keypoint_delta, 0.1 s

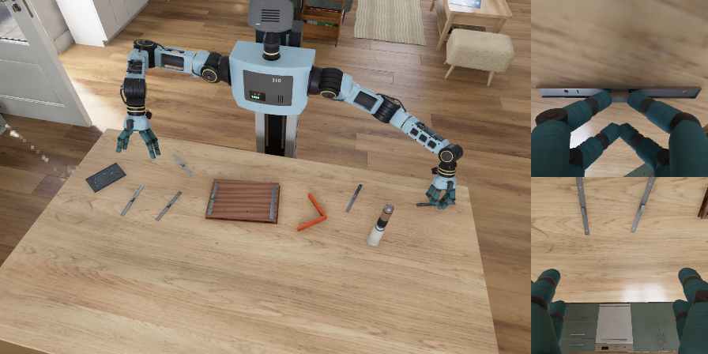R -461 880 851, -10 88 -45, 98 0 -22, 112, tips 19 -66 131, 19 66 131, -19 66 131, -19 -66 131. L 700 1141 796, 3 91 -40, 100 0 7, 13, tips 18 15 131, 19 -15 131, -19 -6 130, -19 6 130. Base. Camera 1166, 0 77 64, 100 1 0

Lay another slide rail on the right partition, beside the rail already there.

R500500500500500500500500500t500500500i500500500m500500500r500500500 L500486500487500499513500501t500494497i500511496m500508496r500492496 B500500500
